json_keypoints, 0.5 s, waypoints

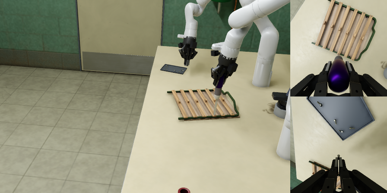R 496 -373 90, 5 41 -91, -81 -51 -28, 2. L 351 102 207, 13 -16 -98, -80 -60 -1, 36. Camera 543 1535 884, 9 -87 -48, -99 -12 3
{"right": {"points": [490.5, -422.3, 198.6, 505.1, -367.0, 92.6, 487.3, -378.2, 86.5]}, "left": {"points": [335.5, 122.2, 324.8, 328.9, 85.5, 207.3, 373.7, 119.3, 207.6]}}

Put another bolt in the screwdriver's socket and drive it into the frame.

{"right": {"points": [480.5, -417.2, 197.2, 493.4, -350.6, 97.8, 482.5, -364.7, 88.9]}, "left": {"points": [336.0, 123.9, 324.4, 343.3, 96.3, 207.5, 359.2, 108.4, 207.3]}}
